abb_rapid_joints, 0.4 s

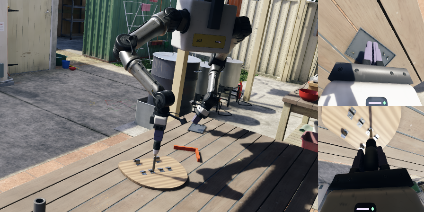R joints 53 57 -86 83 72 -61 -32, 484 -422 196, 0 0 -100, 88 -48 0, 31. L joints -50 10 -24 106 18 -53 88, -30 72 53, -11 -44 -89, -97 23 0, 2. Torso joints 571. Base. Camera 1803 -1072 801, -86 41 -30, 39 91 13
T_ROB_R: MoveAbsJ [53.3,57.4,-85.8,82.8,72.4,-61.3,-31.8], vmax, fine, tool0;
T_ROB_R: g_MoveTo 31.3;
T_ROB_L: MoveAbsJ [-50.3,9.9,-23.9,106.1,18.2,-53.1,88.3], vmax, fine, tool0;
T_ROB_L: g_MoveTo 1.8;
Set_torso [570.8];
Set_base [0.0,0.0,0.0];

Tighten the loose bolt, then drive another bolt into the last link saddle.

T_ROB_R: MoveAbsJ [56.0,60.2,-85.2,87.2,73.5,-64.6,-30.9], vmax, fine, tool0;
T_ROB_R: g_MoveTo 0.0;
T_ROB_L: MoveAbsJ [-50.3,9.9,-23.9,106.1,18.1,-53.1,88.4], vmax, fine, tool0;
T_ROB_L: g_MoveTo 2.8;
Set_base [0.1,-0.1,0.0];
